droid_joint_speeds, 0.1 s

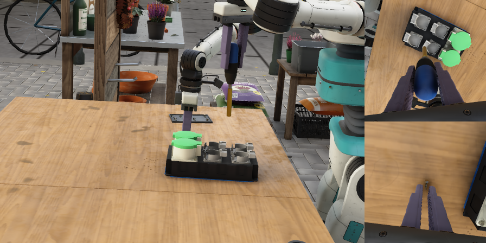R joints 78 2 -107 59 86 -68 54, 518 3 784, 4 0 -100, -12 99 0, 11. L joints 94 41 -75 116 99 -100 25, 390 133 1065, 4 -8 -100, 79 62 -2, 36. Torso joints 399. Base. Camera 337 1789 1363, 10 -96 -27, -99 -12 6

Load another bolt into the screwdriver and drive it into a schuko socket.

[-0.08, -0.03, -0.01, -0.10, -0.03, 0.05, -0.05, 0.91, 0.00, 0.00, 0.00, 0.00, 0.00, 0.00, 0.00, 0.79, 0.000, 0.000, 0.000, 0.00]
